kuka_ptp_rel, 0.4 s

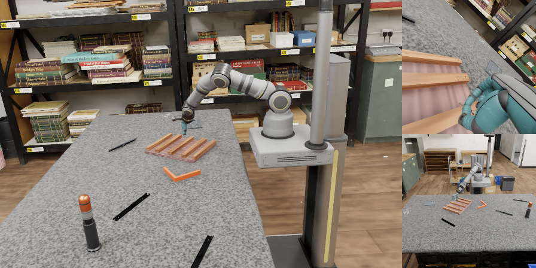R joints 4 59 -35 87 -3 17 71, 500 -326 66, 10 1 -99, 11 -99 0, 0, tips 15 33 90, 16 44 92, 5 37 58. Torso joints 572. Base. Camera 389 1419 743, 1 -93 -36, -100 1 -6

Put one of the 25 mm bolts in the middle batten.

PTP_REL {A1 -0.14, A2 -0.08, A3 -0.08, A4 0.17, A5 -0.01, A6 -0.06, A7 0.06}
SET_base({forward -10.8, left -109.6, turn_left -0.18})
